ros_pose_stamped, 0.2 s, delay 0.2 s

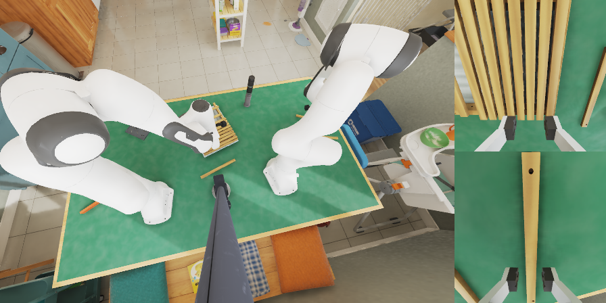R 337 -707 34, 0 0 -100, 89 -46 0, 29. L 299 8 113, 1 -1 -100, -96 -27 -1, 34. Camera -105 -12 887, 35 -7 -93, -21 -98 0
right_pose: {position: {x: 0.3371, y: -0.7065, z: 0.0343}, orientation: {x: 0.856, y: 0.518, z: 0.002, w: 0.002}}
right_gripper: {position: 0.0288}
left_pose: {position: {x: 0.2991, y: 0.0078, z: 0.1133}, orientation: {x: 0.798, y: -0.603, z: 0.009, w: 0.001}}
left_gripper: {position: 0.0344}

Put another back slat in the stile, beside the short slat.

right_pose: {position: {x: 0.3371, y: -0.7066, z: 0.0164}, orientation: {x: 0.856, y: 0.517, z: 0.001, w: 0.001}}
left_pose: {position: {x: 0.2991, y: 0.0078, z: 0.1134}, orientation: {x: 0.798, y: -0.603, z: 0.010, w: 0.001}}
